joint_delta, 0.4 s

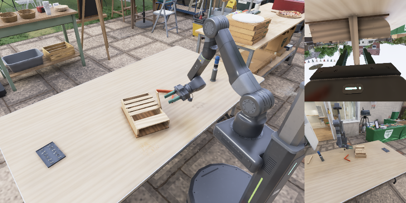R joints -6 57 97 92 73 26, 456 260 878, 6 97 -25, -100 6 0, 48. Torso joints 454. Base. Camera -418 810 1645, 71 -36 -61, -45 -89 0

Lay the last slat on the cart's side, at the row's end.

R506532493518537470500 B500500500
